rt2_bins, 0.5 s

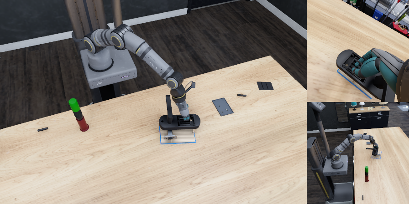R 574 320 859, -17 33 -93, 94 -22 -25, 0, tips 13 32 103, 13 54 105, 6 36 62. Base. Camera 1124 -65 1789, -58 22 -79, 35 94 0

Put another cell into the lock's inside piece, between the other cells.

0 127 77 188 130 129 124 215 128 122 129 128 130 128 129 128 129 128 128 128
